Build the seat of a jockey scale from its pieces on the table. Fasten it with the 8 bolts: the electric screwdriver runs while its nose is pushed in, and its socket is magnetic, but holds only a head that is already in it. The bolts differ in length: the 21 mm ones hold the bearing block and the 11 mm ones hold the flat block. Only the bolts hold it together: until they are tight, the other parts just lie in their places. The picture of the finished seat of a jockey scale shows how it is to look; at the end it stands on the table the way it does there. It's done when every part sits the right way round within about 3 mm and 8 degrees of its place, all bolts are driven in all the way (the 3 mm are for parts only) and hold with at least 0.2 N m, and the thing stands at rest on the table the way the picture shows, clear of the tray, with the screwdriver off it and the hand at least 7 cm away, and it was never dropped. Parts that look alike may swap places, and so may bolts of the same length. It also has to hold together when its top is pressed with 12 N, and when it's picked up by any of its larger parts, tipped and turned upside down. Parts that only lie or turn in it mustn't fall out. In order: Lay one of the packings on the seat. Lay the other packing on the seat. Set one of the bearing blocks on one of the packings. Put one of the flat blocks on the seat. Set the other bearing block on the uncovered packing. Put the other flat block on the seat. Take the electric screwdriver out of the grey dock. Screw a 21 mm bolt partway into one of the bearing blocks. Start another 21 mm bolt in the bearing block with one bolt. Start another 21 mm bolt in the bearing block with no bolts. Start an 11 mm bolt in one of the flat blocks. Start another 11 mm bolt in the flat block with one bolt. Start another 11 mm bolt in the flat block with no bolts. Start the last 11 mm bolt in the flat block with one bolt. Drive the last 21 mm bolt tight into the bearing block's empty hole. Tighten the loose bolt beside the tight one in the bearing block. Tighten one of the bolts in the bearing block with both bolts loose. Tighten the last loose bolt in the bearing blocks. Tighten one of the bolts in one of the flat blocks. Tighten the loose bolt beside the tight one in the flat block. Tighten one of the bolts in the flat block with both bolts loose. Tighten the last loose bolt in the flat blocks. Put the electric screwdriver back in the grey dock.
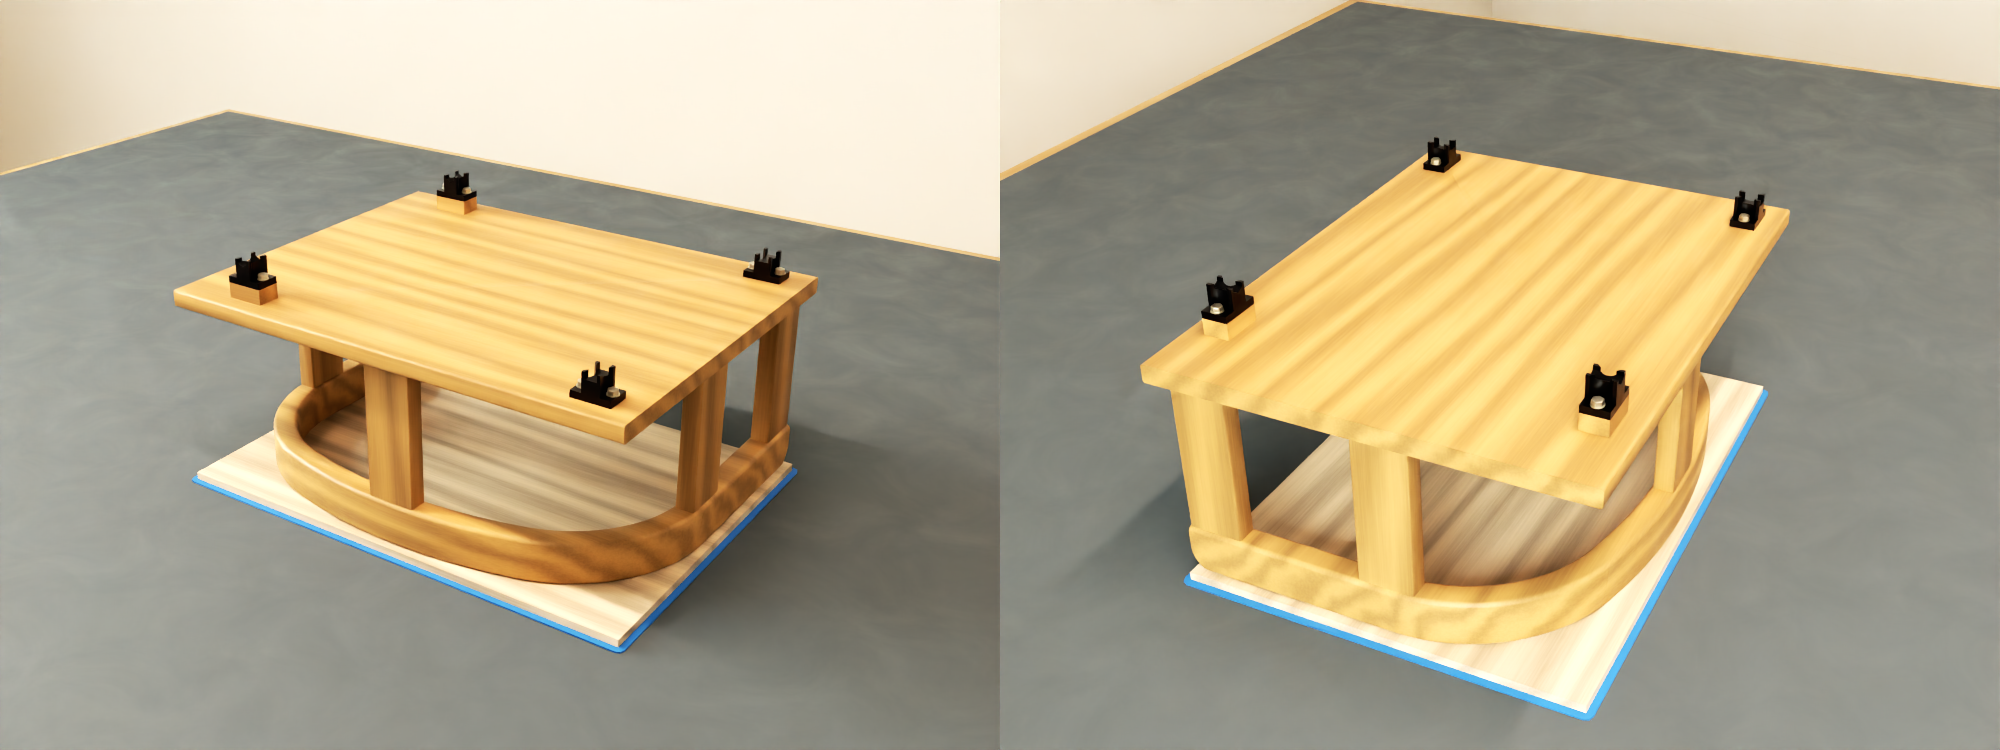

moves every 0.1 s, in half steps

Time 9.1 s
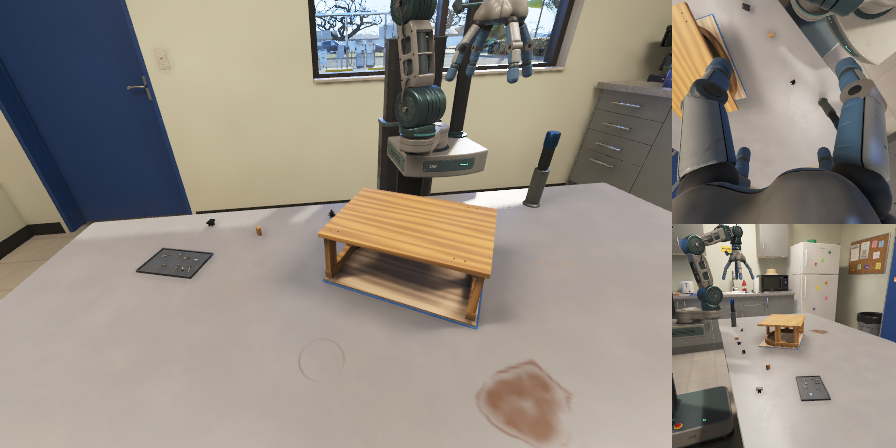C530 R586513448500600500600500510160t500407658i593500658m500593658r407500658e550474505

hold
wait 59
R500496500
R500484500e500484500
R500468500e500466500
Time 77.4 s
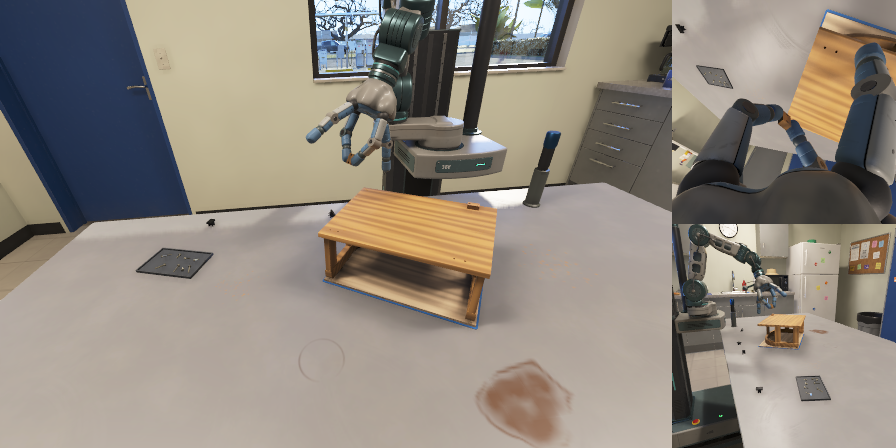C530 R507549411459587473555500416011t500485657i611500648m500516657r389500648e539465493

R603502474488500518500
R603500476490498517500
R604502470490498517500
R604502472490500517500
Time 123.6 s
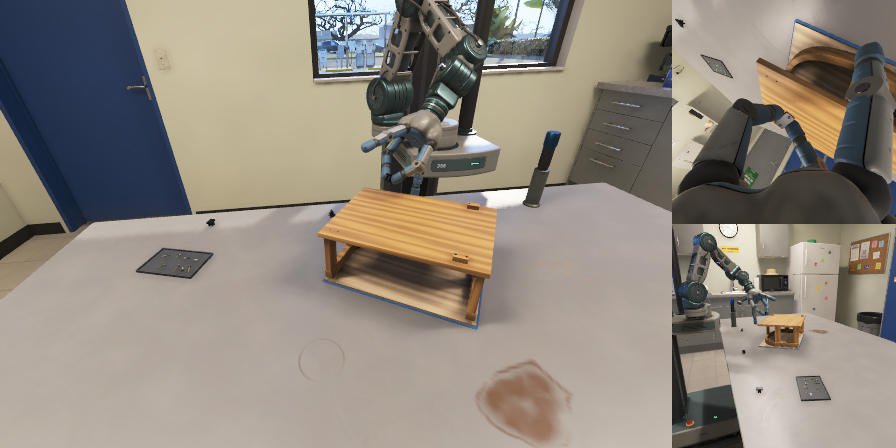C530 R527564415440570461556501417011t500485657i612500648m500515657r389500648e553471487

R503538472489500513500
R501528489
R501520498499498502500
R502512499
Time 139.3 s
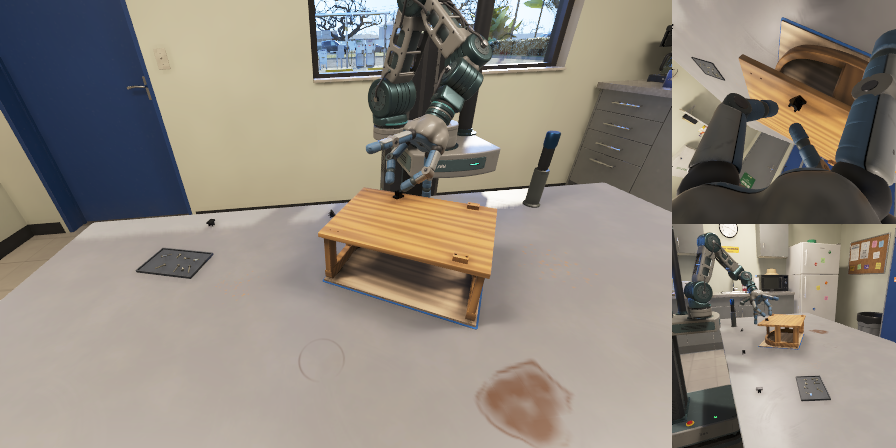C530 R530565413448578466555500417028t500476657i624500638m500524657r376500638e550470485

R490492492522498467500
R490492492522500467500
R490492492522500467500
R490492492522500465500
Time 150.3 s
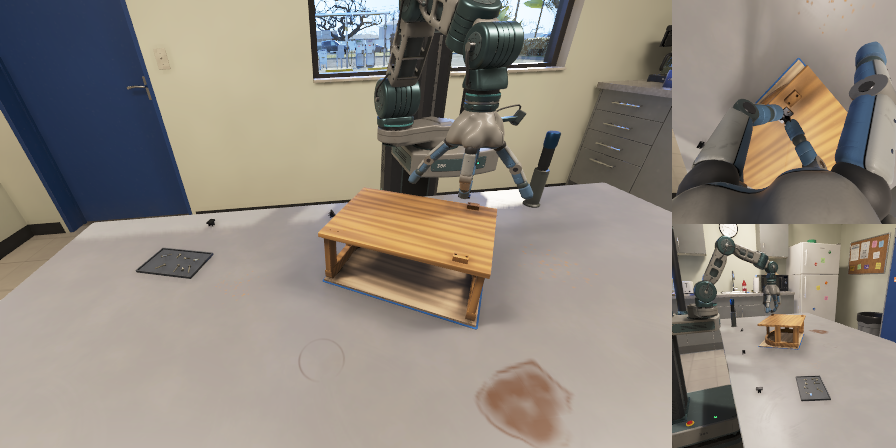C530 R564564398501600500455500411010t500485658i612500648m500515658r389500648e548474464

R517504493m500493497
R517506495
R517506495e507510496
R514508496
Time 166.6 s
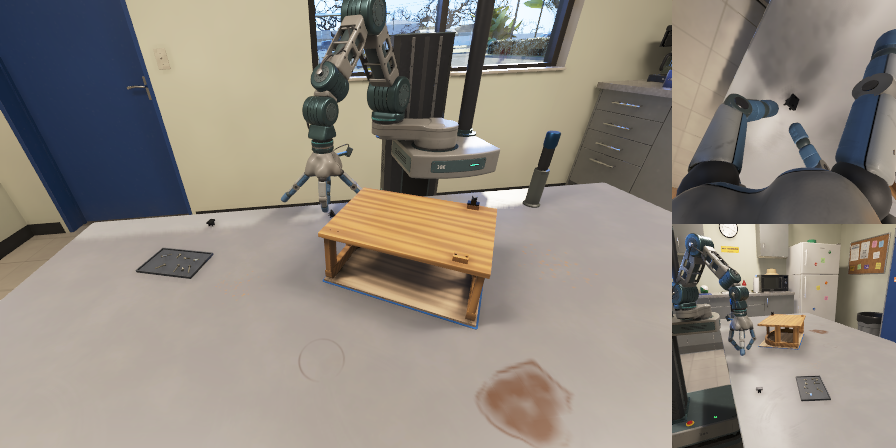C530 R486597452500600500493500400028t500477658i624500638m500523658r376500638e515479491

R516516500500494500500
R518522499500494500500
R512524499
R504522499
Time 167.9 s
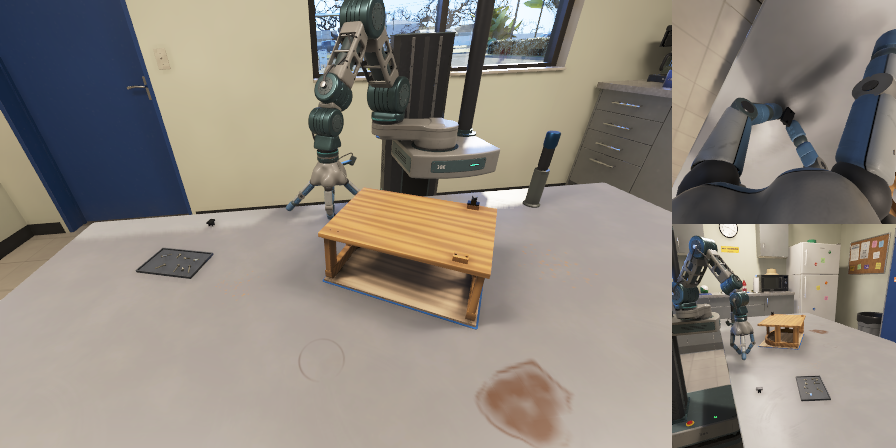C530 R489604452500600500496500400014t500484658i624500638m500517658r376500638e515481488

Rt500504500m500496500
Rt500503498i499500501m500494497r501500501
Rt500503497i497500503m500494496r503500503
Ri495500504r505500504
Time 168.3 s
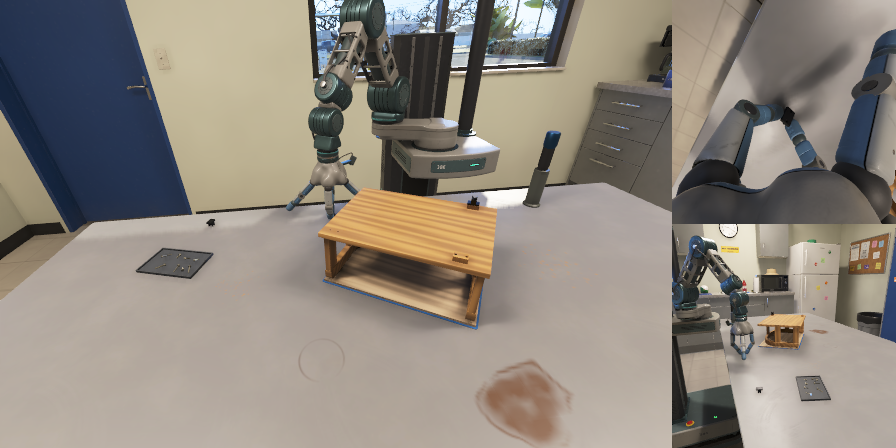C530 R489604452500600500496500400011t500485658i623500639m500515658r377500639e515481488

Ri495500504r505500504
Ri496500503r504500503
Ri494500505r506500505
Ri494500505r506500505
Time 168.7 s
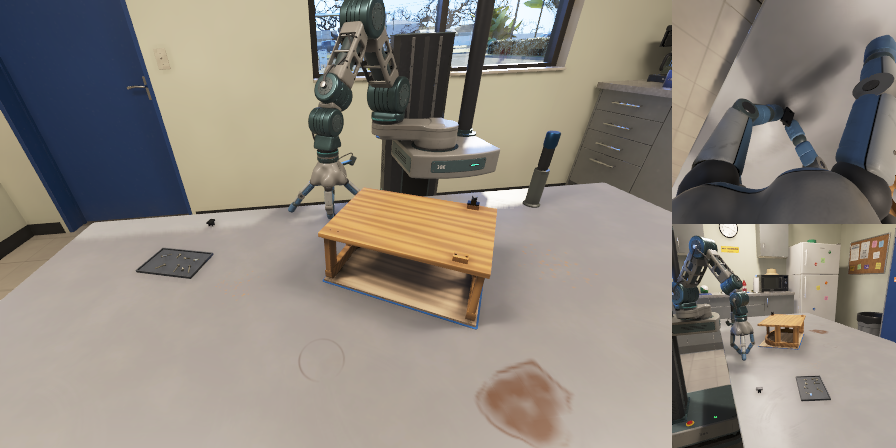C530 R489604452500600500496500400011t500485657i618500644m500515658r383500644e515481488

Ri494500504
Ri498500501r501500500
Rr497500498
R500498500i499500501r498500498
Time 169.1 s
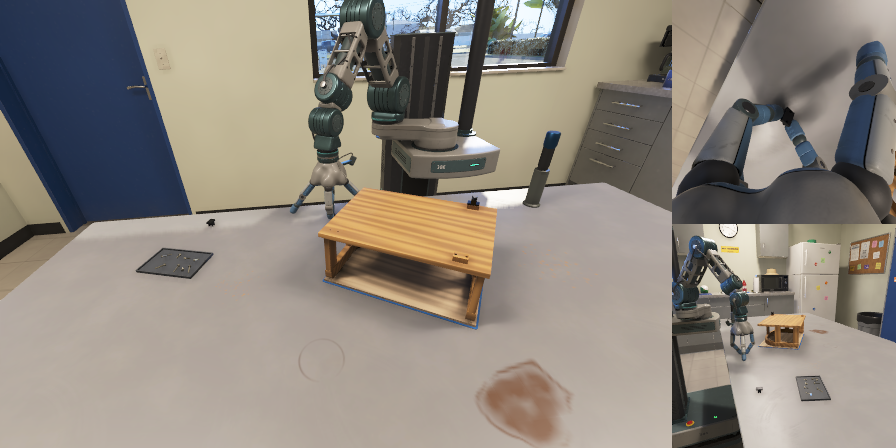C530 R489604452500600500496500400011t500485657i613500647m500515658r386500647e515481488

R500494500r502500501
R501484498500498500500r501500501
R505462496499498502500r503500502
R511438493497496505500
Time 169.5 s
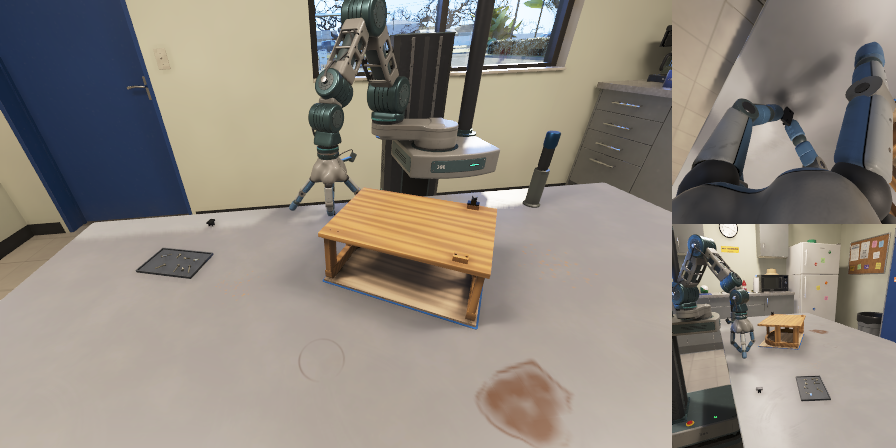C530 R489600451499600499497499400011t500485657i611500648m500515658r386500647e517479490

R519420485494492510500i501500499r500500499
R525412477493490512500r501500500
R528410472493488512500
R527410470492488515500i499500500
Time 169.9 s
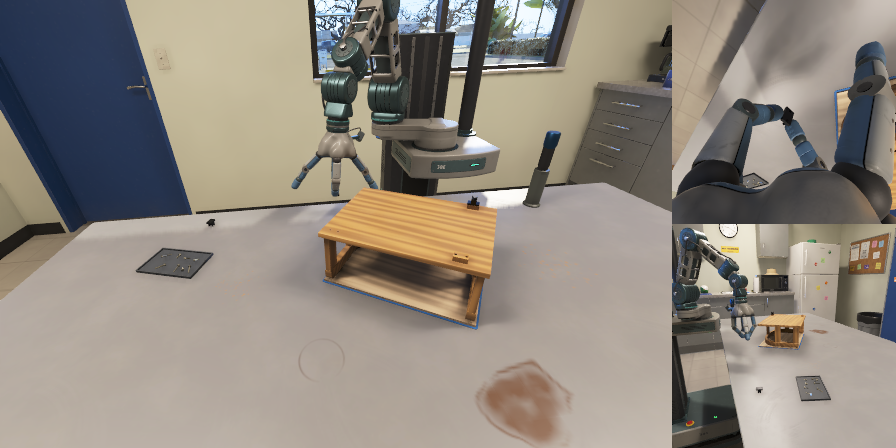C530 R494581447491599494505494400011t500485657i612500648m500515658r388500647e527471500

R531410471492488517500
R536410472492486517500
R539422467493484519500
R541442460492482523500
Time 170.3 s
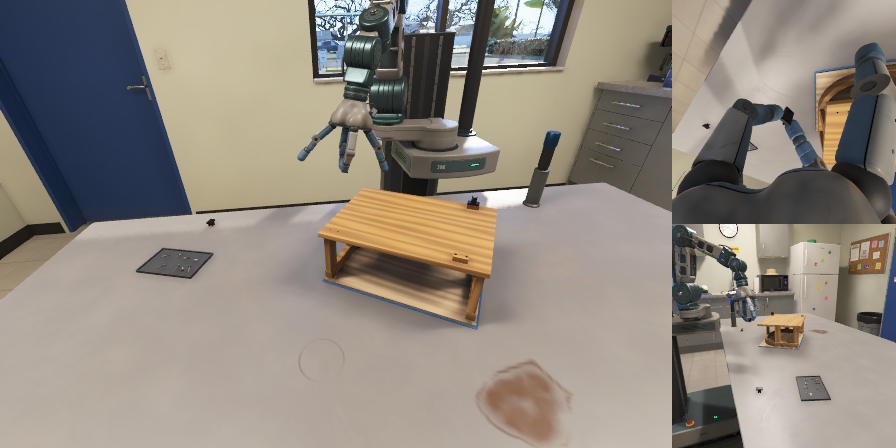C530 R501562440479597485516489402011t500485657i611500648m500515658r389500648e536467510

R550470449489480530500
R559490442489478534500
R562500440490476538500
R560506438490476540500e523506440
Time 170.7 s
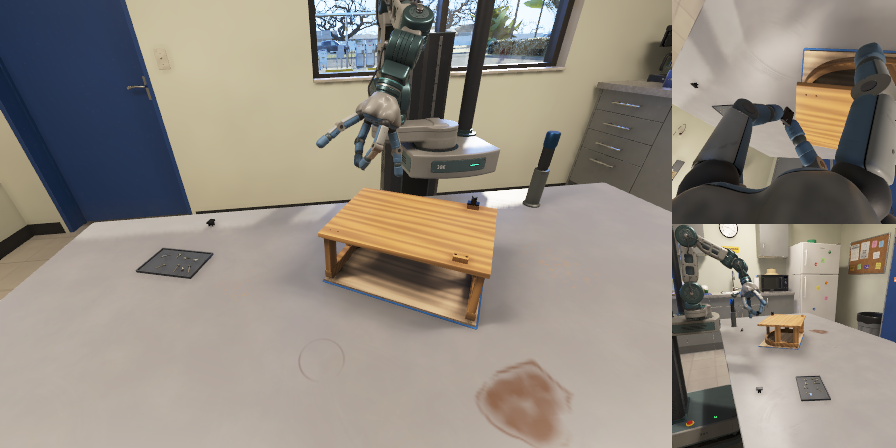C530 R512558428459587473535488407011t500485657i611500648m500515658r389500648e538467507

R560520440493476541500
R563532443493478541500
R559538442493482537500
R549540451494486533500
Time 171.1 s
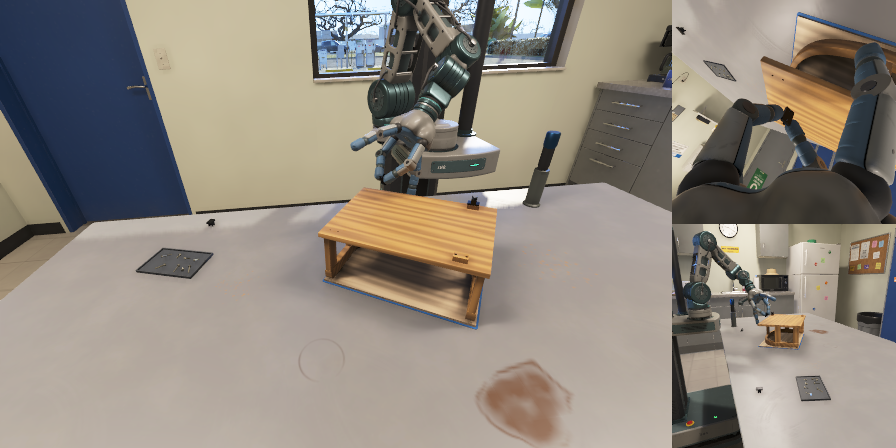C530 R524563414441571461552496415011t500485657i611500648m500515658r389500648e550470487

R530538473497490519500
R514532490498496509500
R504520501
R505510505
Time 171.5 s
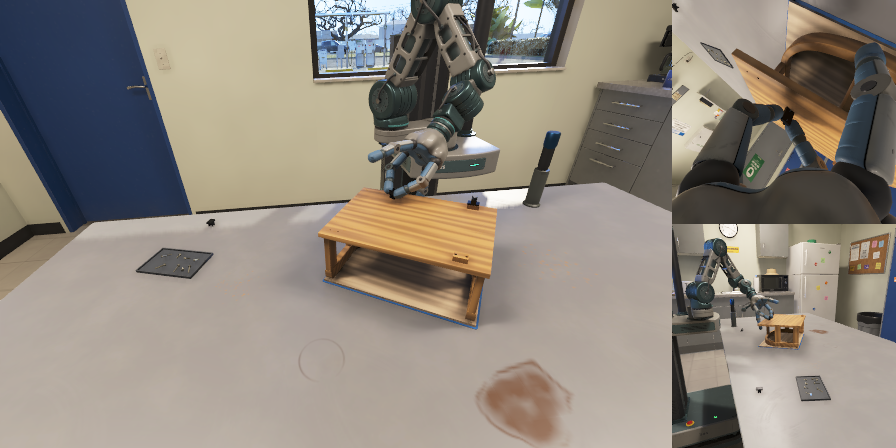C530 R528569411436564457556500417011t500485657i611500648m500515658r389500648e559475477

R508508506
R506506507
R505504503
R502504501t500502499m500496498
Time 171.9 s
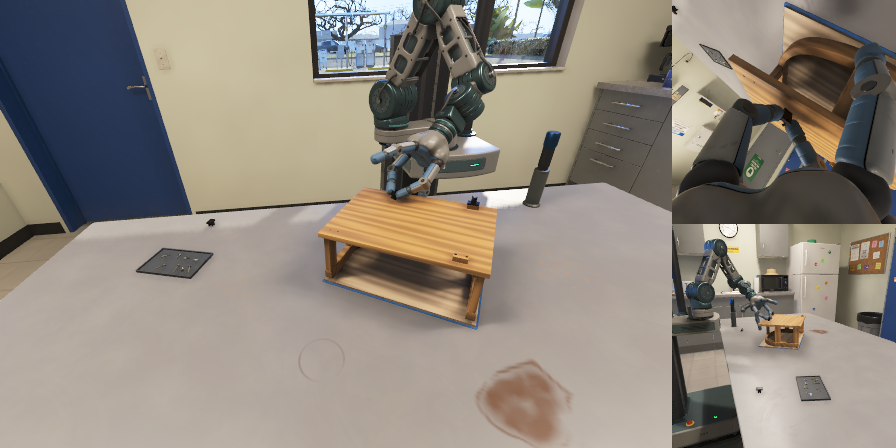C530 R530570412436564457556500417011t500485657i611500648m500515658r389500648e560475477

Rt500501500m500499500
Rt500499500m500502500
Rt500496500m500504500
Rt500494500i501500499m500506500r499500499
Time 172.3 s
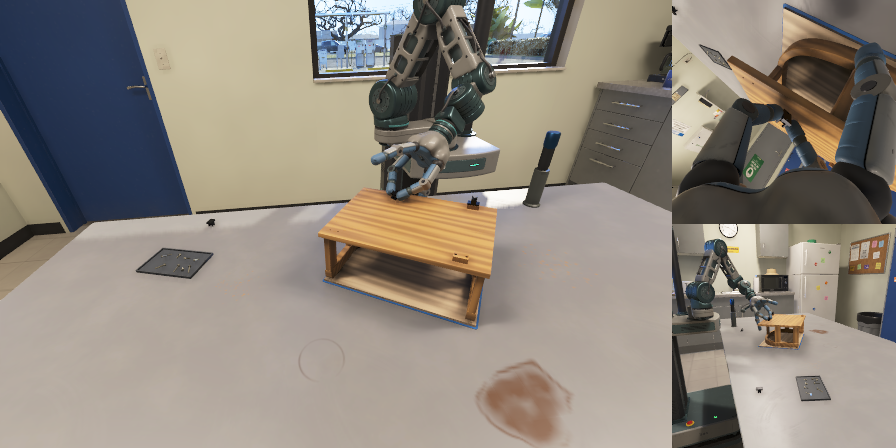C530 R530571412436564457556500417014t500484657i611500648m500517658r389500648e560475477

Rt500492500i507500495m500507500r494500496
Ri508500494r492500494
Rt500497500i507500495r492500495
Ri506500496r493500495
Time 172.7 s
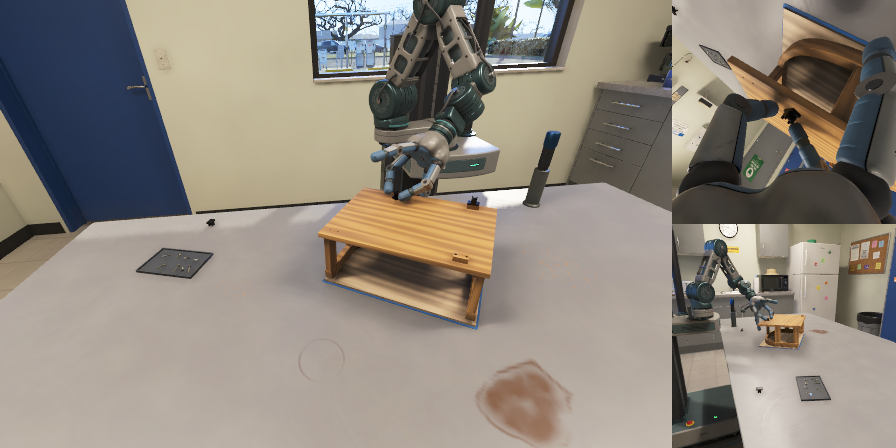C530 R530571412436564457556500417028t500477657i617500643m500523658r382500643e560475477

Ri504500497r494500496
Ri505500496
Rr498500498
hold
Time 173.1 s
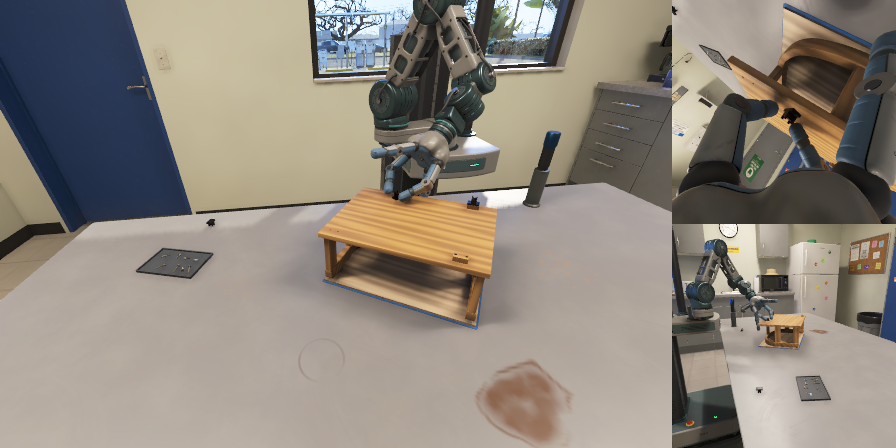C530 R530571412436564457556500417028t500477657i623500639m500524658r377500639e560475477

hold
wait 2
R501498502
R502494501
R505490503
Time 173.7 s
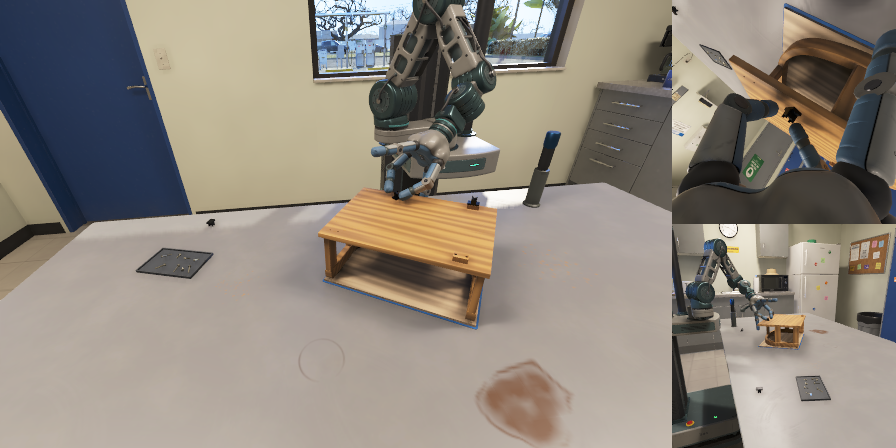C530 R530570412436564457556500417028t500477657i624500638m500524658r376500639e560475477

R508480506501500498500
R506474507507500494500
R499478502512500484500
R495486495516500475500
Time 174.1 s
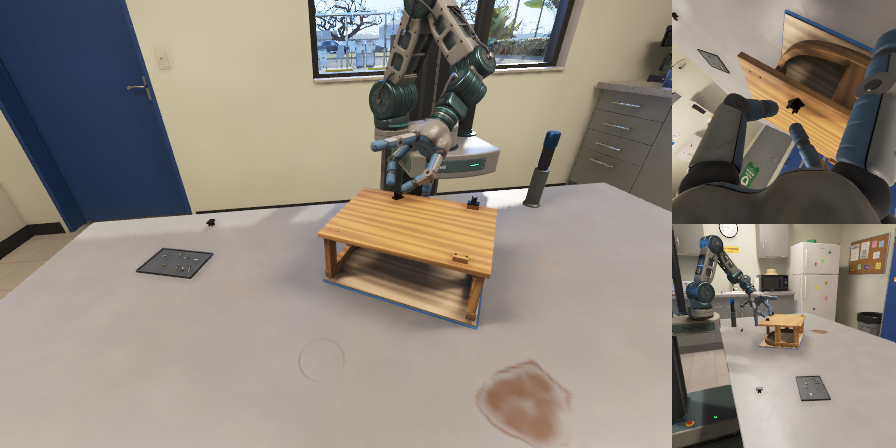C530 R531566413442572461556500417028t500477657i624500638m500524658r376500638e555472482

R492488494521500469500
R490490494522500467500
R490492492522500467500
R490492492522500467500
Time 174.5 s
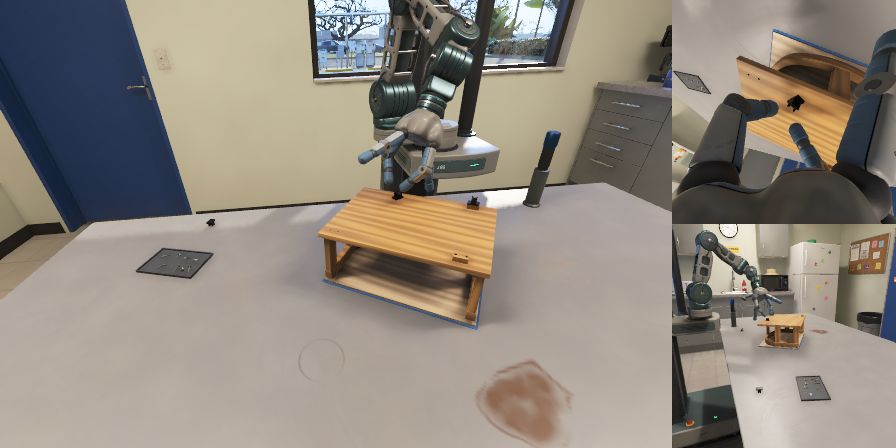C530 R530564412461589475556501417028t500477657i624500638m500524658r376500638e545469487

R490492492522500467500
R490492492522500467500
R490494492522500465500
R490496492522500467500
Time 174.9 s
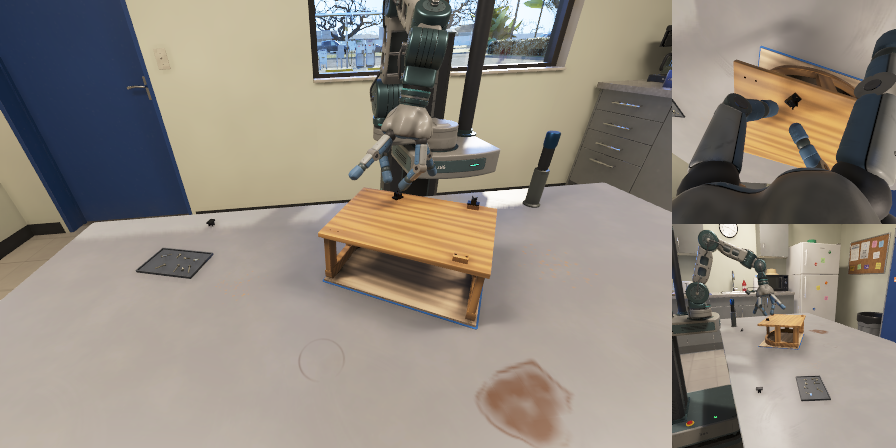C530 R528563411485598490556500417028t500477657i624500638m500524658r376500638e540470484

R488498495519500470500
R492502494516500475500
R495506497
R500506500503500495500
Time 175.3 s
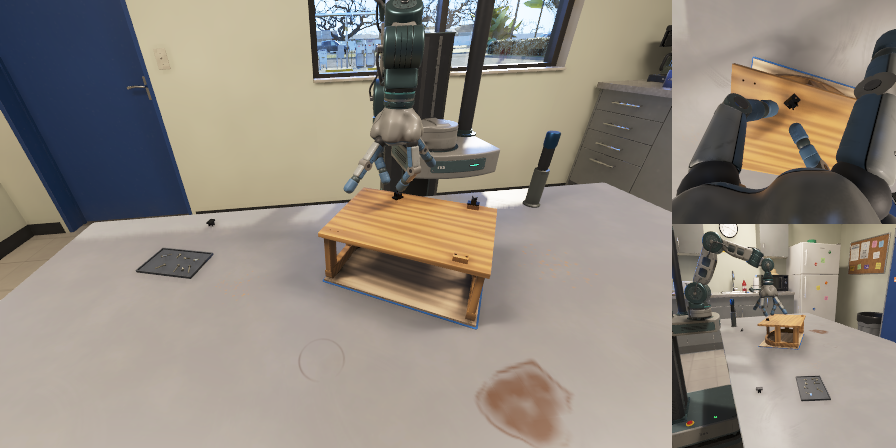C530 R527564410499600500556500417028t500477657i624500638m500524658r376500638e536472477

hold
R500502500
hold
R500500500
hold
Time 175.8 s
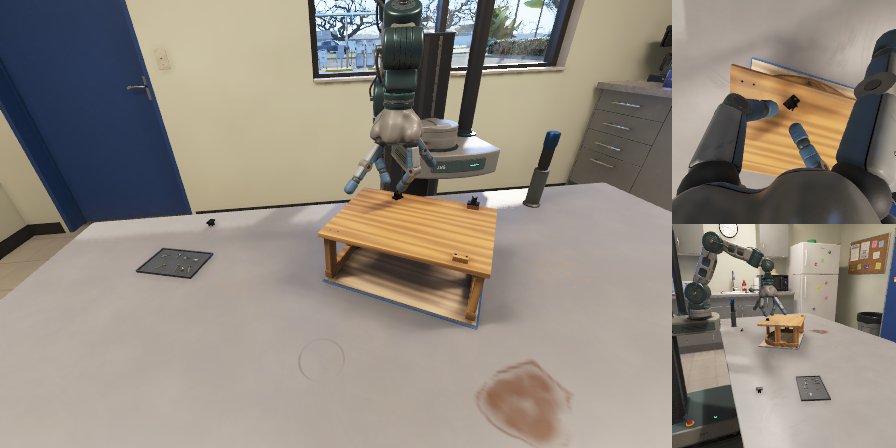C530 R527564410500600500556500417028t500477657i624500638m500524658r376500638e535472477

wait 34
R502502499
R504504501
R510506506500502500500
R515512510
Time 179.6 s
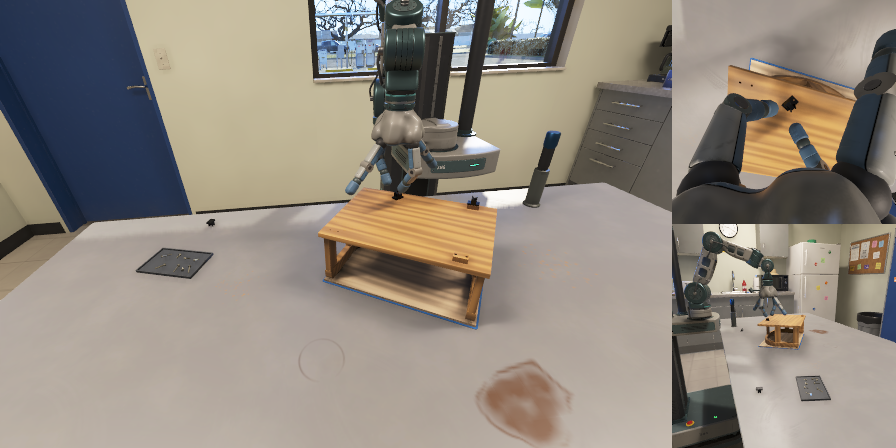C530 R528565411500600500556500417028t500477657i624500638m500524658r376500638e536472478

R515518510500502500500
R508520506
R503520503
R500516500
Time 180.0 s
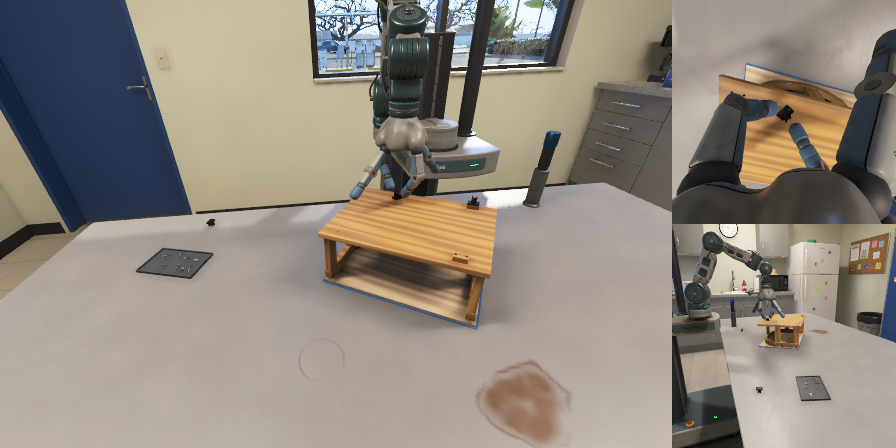C530 R530569412500600500555500417028t500477657i624500638m500524658r376500638e536472477

R502510499
R502506499
hold
hold
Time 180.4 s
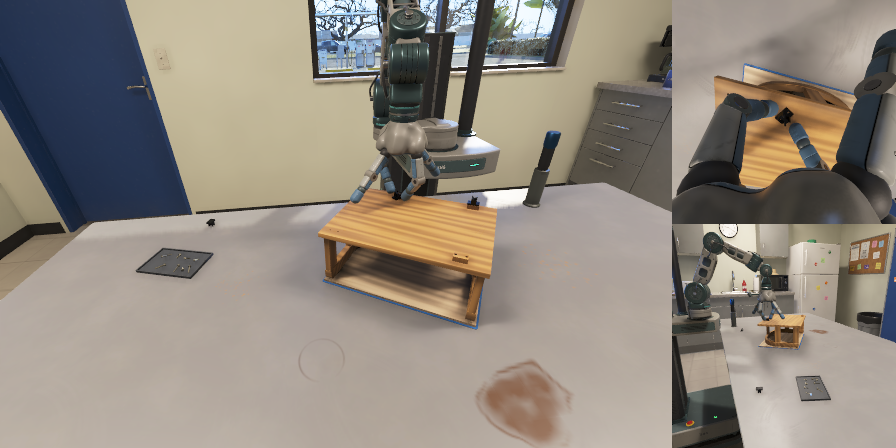C530 R530570412500600500555500417028t500477657i624500638m500524658r376500638e536473477

Rt500505500m500494500
hold
Rt500505500
Rt500505500m500494500
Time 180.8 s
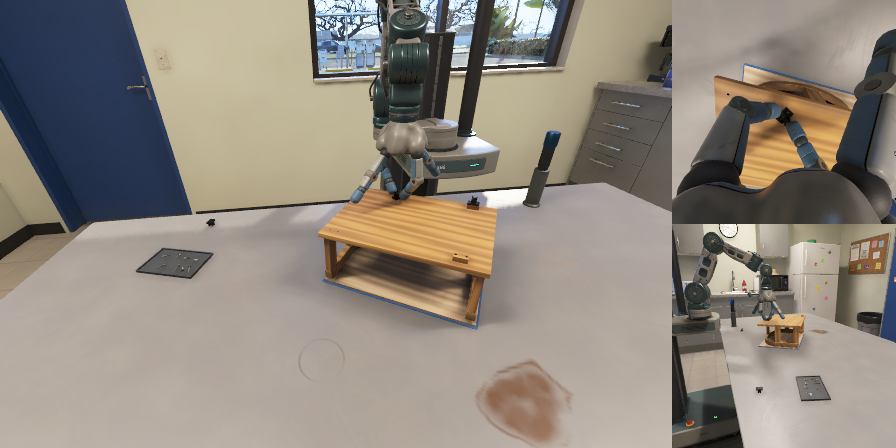C530 R530570412500600500555500417018t500482657i624500638m500518658r376500638e536473477

Rt500505500m500494500
Rt500505500m500494500
Rt500501500m500498499
Rt500503498i497500502m500494497r501500501
Ri495500504r503500503
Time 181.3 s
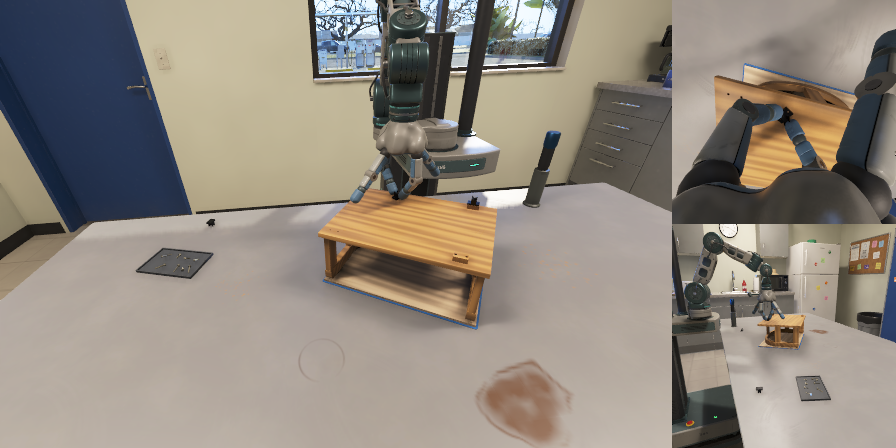C530 R530570412500600500555500417011t500485658i623500639m500515658r377500639e536473477

Rt500505498i493500506m500493497r505500504
Rr505500504
Rt500504499i495500504r504500503
Ri494500504r506500505
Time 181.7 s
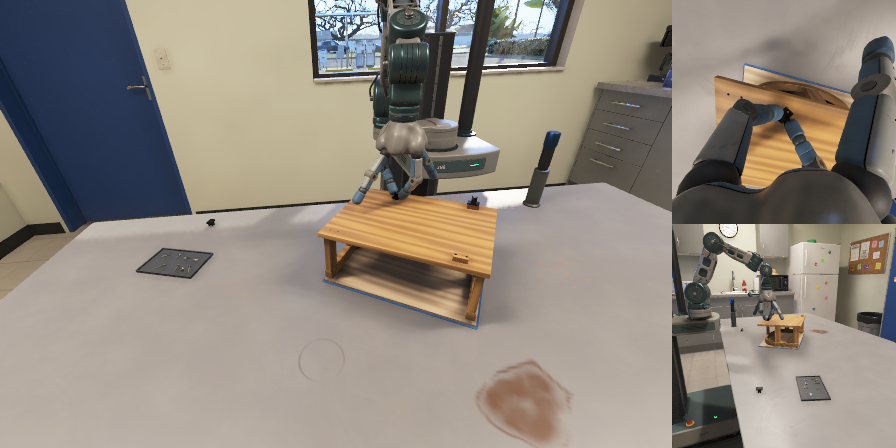C530 R530570412500600500555500417010t500485658i616500645m500515658r382500643e536473477

Rr506500505
Ri496500503r506500504
R500500500r501500500
R500496500r499500499
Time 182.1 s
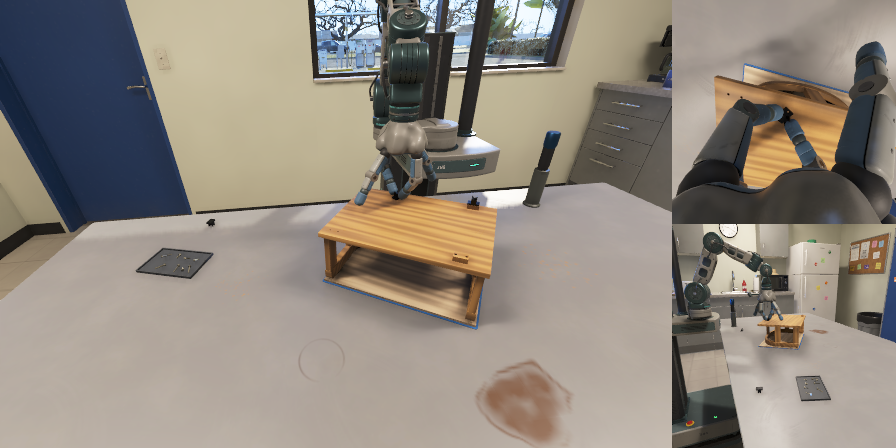C530 R530570412500600500555500417010t500485658i612500648m500515658r387500647e536473477

R498488501500502500500r501500500e498504507
R497476503500508500500
R488466509500518500500t500504498
R471462516500538500500
